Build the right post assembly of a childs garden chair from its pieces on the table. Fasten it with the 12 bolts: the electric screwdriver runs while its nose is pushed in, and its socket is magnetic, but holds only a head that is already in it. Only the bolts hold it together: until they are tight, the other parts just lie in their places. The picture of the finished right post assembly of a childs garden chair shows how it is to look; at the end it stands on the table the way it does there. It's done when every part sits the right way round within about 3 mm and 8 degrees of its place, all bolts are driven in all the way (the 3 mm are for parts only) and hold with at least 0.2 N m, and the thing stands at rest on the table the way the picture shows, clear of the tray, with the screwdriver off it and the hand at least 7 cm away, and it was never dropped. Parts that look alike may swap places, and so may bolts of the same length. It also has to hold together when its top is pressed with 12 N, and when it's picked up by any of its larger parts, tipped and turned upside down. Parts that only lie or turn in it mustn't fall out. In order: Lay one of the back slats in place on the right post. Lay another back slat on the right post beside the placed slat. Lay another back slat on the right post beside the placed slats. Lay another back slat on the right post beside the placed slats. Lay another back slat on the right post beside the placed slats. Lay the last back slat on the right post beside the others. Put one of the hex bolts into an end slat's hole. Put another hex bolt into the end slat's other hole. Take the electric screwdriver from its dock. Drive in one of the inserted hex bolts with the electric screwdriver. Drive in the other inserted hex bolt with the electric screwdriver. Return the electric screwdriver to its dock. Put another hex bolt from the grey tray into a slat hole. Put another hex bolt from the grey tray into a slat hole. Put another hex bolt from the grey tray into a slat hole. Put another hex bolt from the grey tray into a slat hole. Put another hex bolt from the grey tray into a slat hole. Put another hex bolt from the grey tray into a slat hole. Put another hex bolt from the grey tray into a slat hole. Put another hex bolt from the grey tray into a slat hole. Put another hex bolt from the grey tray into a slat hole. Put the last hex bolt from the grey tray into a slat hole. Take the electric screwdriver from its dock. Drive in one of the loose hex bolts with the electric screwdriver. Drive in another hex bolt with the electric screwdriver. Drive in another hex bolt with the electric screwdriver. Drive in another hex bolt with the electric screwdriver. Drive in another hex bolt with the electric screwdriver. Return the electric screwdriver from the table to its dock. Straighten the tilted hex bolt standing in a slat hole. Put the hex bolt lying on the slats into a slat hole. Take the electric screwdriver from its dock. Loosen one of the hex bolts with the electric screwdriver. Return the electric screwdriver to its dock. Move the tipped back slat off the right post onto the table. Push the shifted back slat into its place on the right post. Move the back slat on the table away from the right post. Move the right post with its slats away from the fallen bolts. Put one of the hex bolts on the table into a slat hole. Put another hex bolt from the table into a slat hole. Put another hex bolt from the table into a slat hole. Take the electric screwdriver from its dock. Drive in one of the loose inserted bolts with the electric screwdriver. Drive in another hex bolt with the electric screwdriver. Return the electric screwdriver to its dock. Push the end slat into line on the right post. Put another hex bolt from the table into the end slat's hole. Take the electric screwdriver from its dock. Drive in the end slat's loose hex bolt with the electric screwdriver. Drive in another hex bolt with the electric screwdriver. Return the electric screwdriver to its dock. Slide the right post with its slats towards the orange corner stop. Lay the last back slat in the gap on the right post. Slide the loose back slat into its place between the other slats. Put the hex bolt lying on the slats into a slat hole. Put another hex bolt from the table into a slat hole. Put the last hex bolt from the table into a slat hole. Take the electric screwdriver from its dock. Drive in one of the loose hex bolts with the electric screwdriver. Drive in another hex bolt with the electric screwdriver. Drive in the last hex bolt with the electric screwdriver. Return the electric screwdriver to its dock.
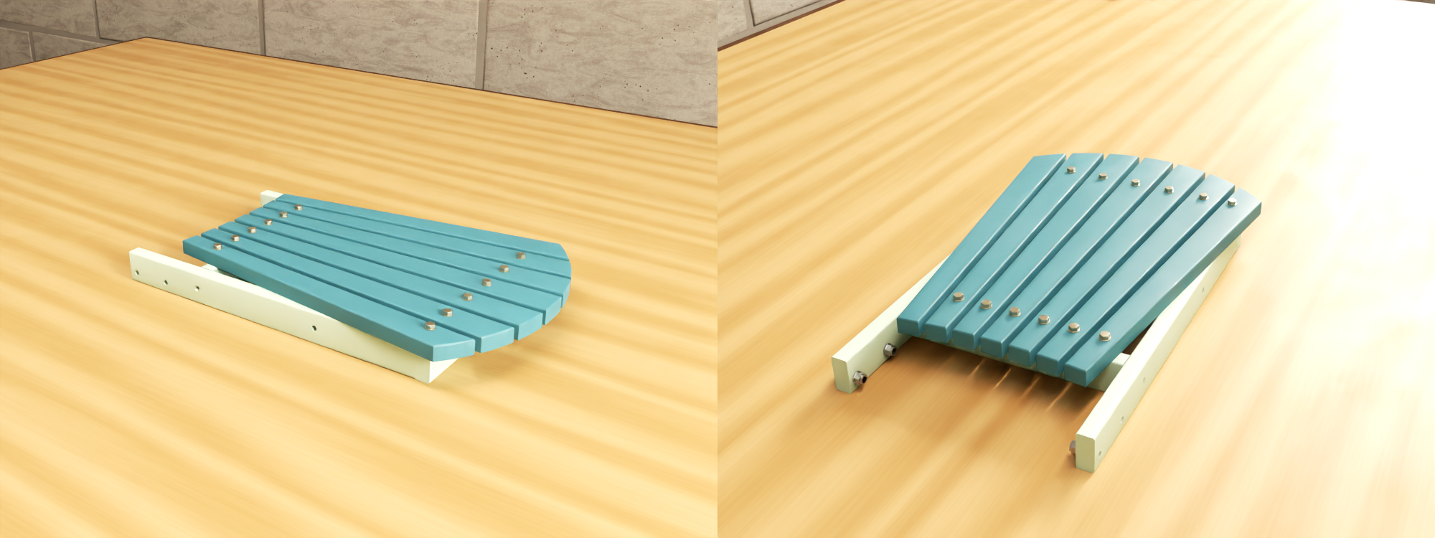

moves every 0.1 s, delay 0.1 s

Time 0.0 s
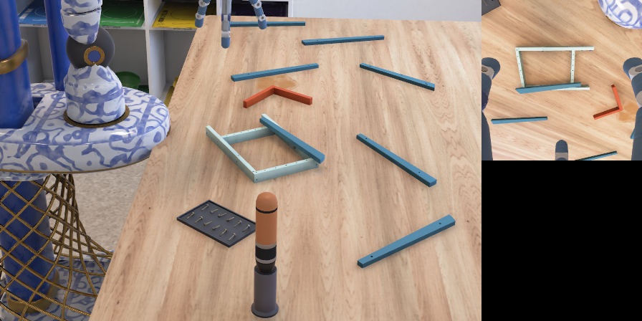C529 R494650671500600499507501600142t500418647i571541647m429541647e414585687

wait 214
R500498500
R500492500e500492500
R500484500e500484500
R500477500e500476500
R500473500e500471500
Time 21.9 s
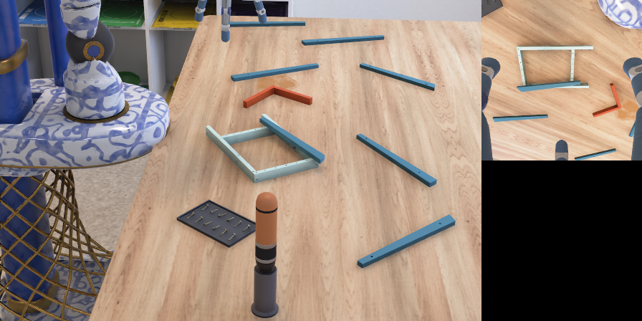C529 R494644671500600499507501600142t500418647i571541647m429541647e414580687

R500470500e500467500
R500469500e500465500
R500470500e500463500
R500475500e500464500
R500482500e500469499
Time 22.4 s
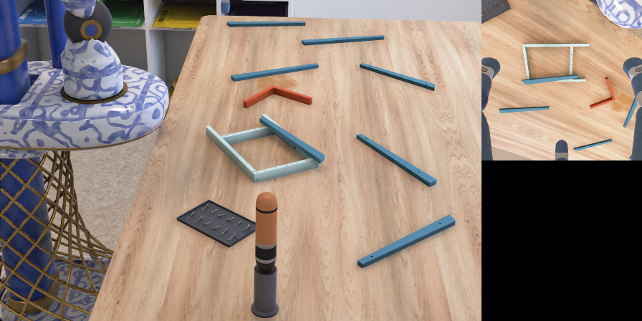C529 R494630671500600499507501600142t500418647i571541647m429541647e414570687

R500490500e500477499
hold
hold
hold
hold
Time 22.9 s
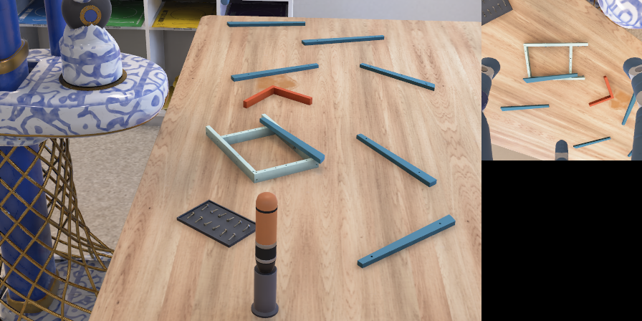C529 R494627671500600499507501600142t500418647i571541647m429541647e414561687

hold
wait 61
B505497500
B513491500
B521484500
B529478500
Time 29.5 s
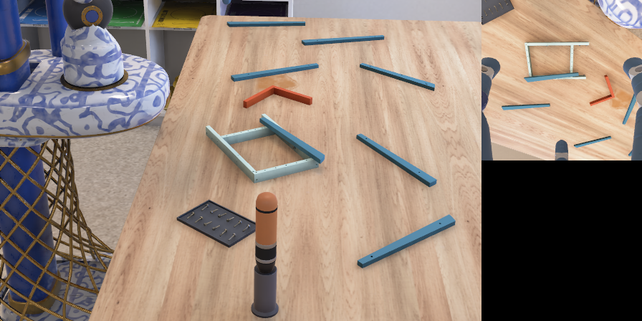C529 R497626668500600499507501600142t500418647i571541647m429541647e419561683

B536473500
B541470500
R501500499 B544467500
B546466501
B545467501
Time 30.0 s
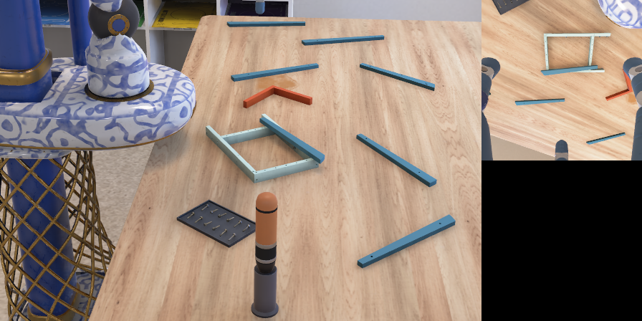C529 R516626652500600499507501600142t500418647i571541647m429541647e439561666

B542470500
B536473500
B529478500
B522484500
B513491500
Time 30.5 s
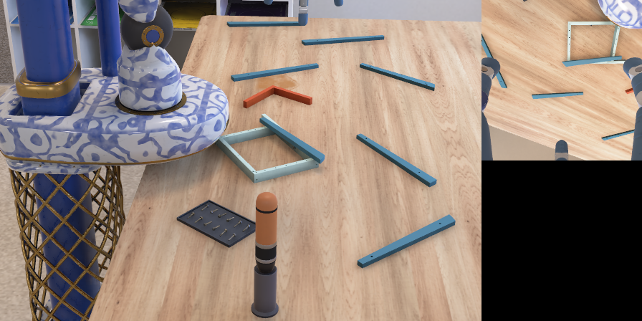C529 R534626636500600500507500600142t500418647i571541647m429541647e455561652

hold
hold
hold
hold
hold
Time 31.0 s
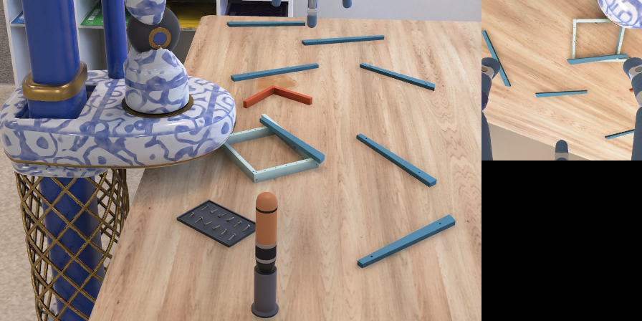C529 R536626635500600499507501600142t500418647i571541647m429541647e456561651

hold
hold
hold
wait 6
R503504496500508500500t500505500i496498500m504498500
R507511490500521500500
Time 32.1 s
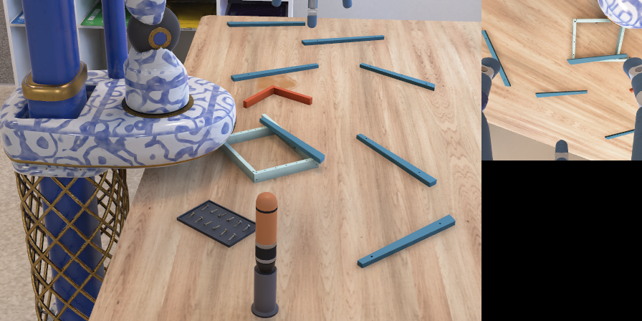C529 R536626635500600499507501600142t500418647i571541647m429541647e456561651

R511516485500531500500t500510500i492495500m508495500
R512518483500536500500t500504501i497498501m503498501
R513519482500538500500t500509502i488493503m512493503
R513519483500538500500t500517503i476486503m524486503
R513518483499538500500t500517502i476486502m524486502
